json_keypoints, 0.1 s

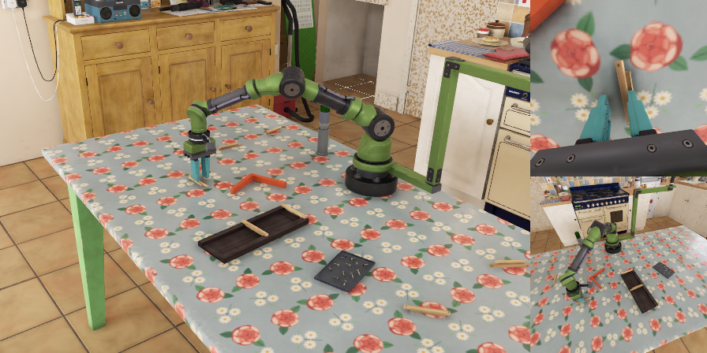R 454 -330 25, 0 0 -100, 100 7 0, 27. Camera 1245 1129 814, -53 -73 -43, -82 58 2
{"arm": {"points": [453.9, -329.4, 144.7, 430.0, -331.4, 24.8, 477.0, -328.0, 24.6]}}

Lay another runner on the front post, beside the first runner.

{"arm": {"points": [453.9, -329.3, 147.7, 430.0, -331.3, 27.8, 477.1, -328.0, 27.6]}}
